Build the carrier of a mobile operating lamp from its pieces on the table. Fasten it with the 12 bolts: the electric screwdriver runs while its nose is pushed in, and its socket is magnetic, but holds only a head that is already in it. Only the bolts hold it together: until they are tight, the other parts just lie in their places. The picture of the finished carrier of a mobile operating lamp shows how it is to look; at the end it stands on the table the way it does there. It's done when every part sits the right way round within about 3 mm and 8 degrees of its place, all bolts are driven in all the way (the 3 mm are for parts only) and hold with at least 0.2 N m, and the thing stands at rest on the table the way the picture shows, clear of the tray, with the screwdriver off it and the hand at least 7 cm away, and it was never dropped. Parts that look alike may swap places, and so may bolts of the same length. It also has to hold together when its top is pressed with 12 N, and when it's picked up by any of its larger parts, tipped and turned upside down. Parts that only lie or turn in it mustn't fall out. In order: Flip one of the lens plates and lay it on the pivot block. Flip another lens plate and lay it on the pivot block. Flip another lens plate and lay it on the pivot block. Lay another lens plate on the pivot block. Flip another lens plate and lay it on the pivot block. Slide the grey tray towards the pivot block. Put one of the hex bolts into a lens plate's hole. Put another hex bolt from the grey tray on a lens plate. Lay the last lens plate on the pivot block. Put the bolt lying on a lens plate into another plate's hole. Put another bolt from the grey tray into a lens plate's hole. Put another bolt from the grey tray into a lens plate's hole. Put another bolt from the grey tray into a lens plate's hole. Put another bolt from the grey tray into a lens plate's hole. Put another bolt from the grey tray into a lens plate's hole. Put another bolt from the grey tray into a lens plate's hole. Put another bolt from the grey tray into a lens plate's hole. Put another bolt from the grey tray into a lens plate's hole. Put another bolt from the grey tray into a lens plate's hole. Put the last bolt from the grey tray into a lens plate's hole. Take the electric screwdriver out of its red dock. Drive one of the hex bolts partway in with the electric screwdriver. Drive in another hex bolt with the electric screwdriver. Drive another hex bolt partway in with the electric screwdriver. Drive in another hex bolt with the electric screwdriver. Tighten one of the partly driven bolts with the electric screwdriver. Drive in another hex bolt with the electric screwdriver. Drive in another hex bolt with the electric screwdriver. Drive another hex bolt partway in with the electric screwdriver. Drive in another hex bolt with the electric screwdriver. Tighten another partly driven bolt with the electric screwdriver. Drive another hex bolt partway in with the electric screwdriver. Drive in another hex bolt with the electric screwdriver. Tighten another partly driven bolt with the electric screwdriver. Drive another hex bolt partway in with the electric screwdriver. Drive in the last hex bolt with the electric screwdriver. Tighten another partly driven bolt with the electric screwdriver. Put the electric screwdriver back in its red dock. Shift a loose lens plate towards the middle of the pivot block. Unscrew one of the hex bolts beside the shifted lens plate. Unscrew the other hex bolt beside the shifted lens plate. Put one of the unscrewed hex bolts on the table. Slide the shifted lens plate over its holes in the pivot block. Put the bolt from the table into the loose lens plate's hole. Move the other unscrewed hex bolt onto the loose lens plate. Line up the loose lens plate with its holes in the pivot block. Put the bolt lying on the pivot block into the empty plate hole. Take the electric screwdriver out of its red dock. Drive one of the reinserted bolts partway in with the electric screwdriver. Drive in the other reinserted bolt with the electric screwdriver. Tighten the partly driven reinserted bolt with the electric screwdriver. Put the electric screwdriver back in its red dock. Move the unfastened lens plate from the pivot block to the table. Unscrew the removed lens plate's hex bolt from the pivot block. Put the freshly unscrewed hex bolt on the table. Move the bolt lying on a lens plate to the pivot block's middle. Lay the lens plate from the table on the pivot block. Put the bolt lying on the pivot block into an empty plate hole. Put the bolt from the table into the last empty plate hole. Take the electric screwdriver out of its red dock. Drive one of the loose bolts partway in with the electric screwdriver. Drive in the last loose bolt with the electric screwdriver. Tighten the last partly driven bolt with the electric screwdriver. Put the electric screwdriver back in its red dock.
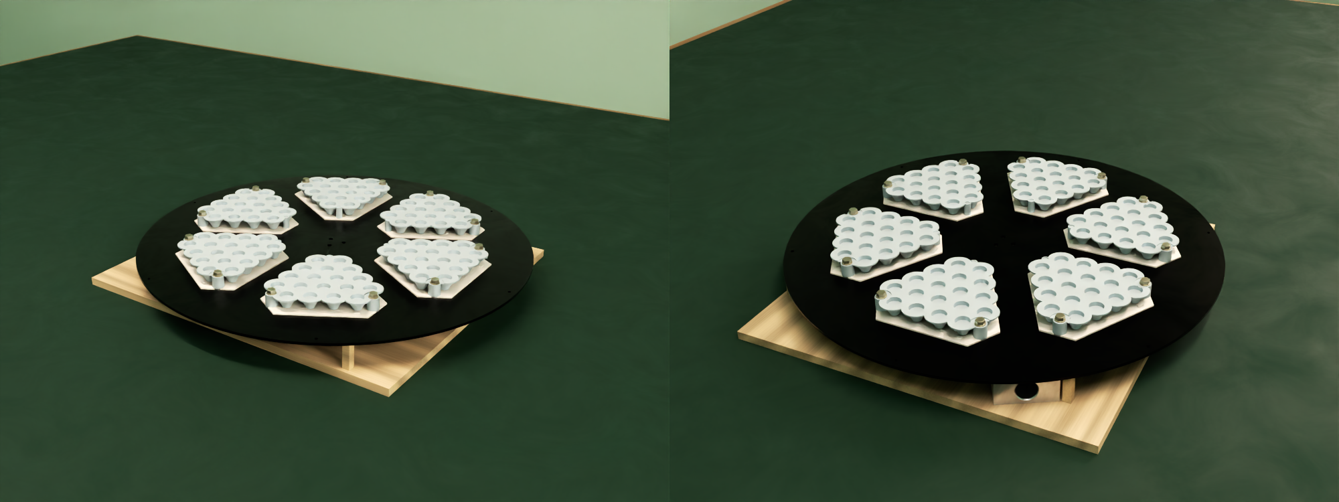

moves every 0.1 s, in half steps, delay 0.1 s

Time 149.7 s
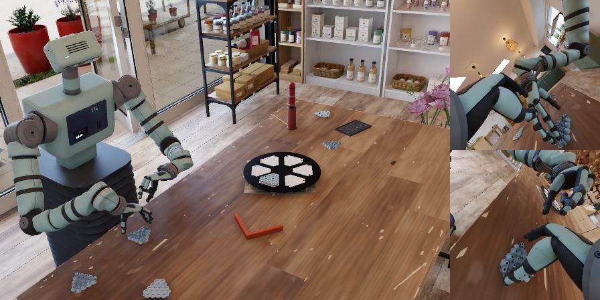C529 R404746568502600502582497557081t512492604i517584606m503588605e322731562 L415724579458570442541572556018t512482604i513439605m505464563e426732684

R500506500
R500506500
R499508501
R499508501
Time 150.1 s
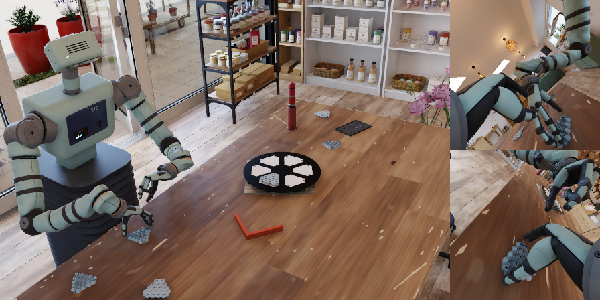C529 R404749567502600502582497557081t512492604i517584606m503588605e321732563 L415724579458570442541572556018t512482604i513439605m505464563e426732684

R499508501
R500508503
R500506503
R499506501
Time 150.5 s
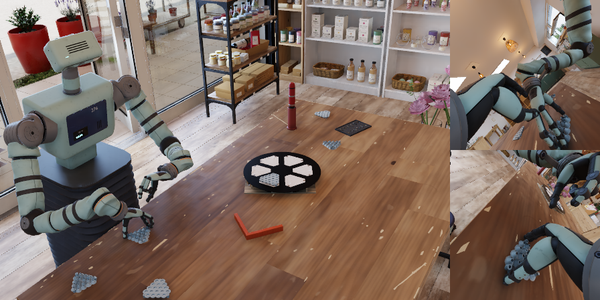C529 R404751567502600502582497557081t512492604i517584606m503588605e321733564 L415724579458570442541572556018t512482604i513439605m505464563e426732684

R499504501
R499496501
Ri500504499m501499501
Rt501500500
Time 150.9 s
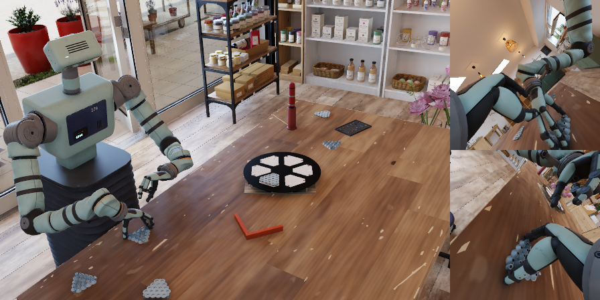C529 R404751567502600502582497557081t512492604i517584606m503588605e321733564 L415724579458570442541572556018t512482604i513439605m505464563e426732684

hold
Ri500501500
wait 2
Rt500505501i500498501m500498500
R500500503t500510501i500493500m500492500
R500502503t500514500i500489500m500488500
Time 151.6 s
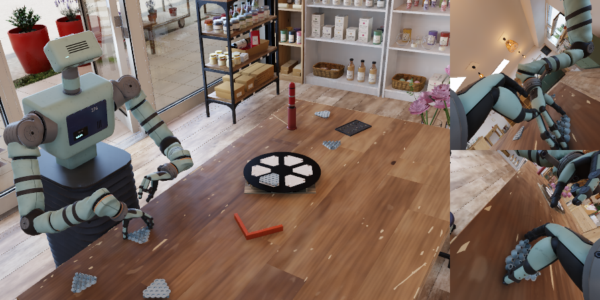C529 R404751567502600502582497557080t513494604i518586605m504587605e321733564 L415724579458570442541572556018t512482604i513439605m505464563e426732684

Rt500512500i500490500m500488500
Rt500509500i500490499m500496500
Rt500503500i500500501m500499500
Rt500506500i499500500m500498500
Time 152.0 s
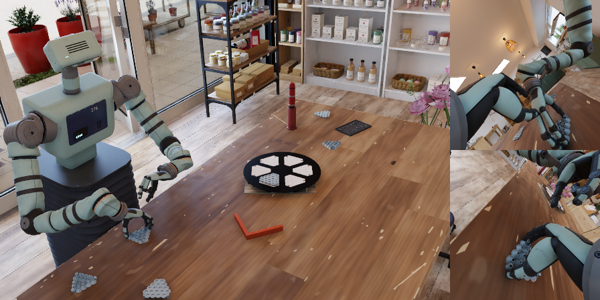C529 R404751568502600502582497557066t513500604i518574605m503582605e321733564 L415724579458570442541572556018t512482604i513439605m505464563e426732684

Rt500506501i499502500
Rm501496501
Rt500505501
Rt500507500i500499500m501495500
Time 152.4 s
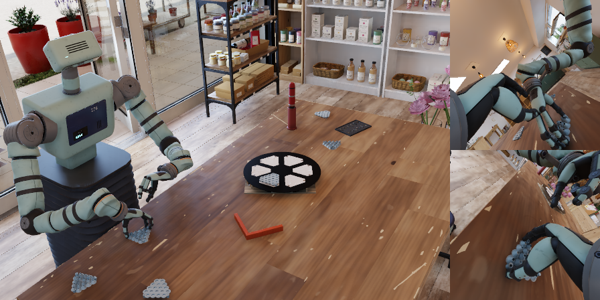C529 R405751568502600502582497557067t513500604i518576606m503582605e321733564 L415724579458570442541572556018t512482604i513439605m505464563e426732684

hold
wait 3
R499502501500502500500
R499502501500506500500i499499500
R499502501499514499500t500507501
